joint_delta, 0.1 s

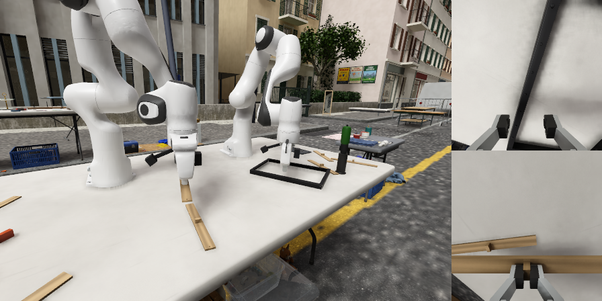R joints -34 7 49 155 -16 21 -35, 442 -231 102, 0 0 -100, -91 42 0, 7. L joints -28 22 39 146 -38 21 -101, 479 225 63, 0 -1 -100, -56 83 0, 42. Camera 1008 -524 355, -76 61 -25, 62 78 2

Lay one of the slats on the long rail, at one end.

R458491513511514494370493 L512520489490454498454500
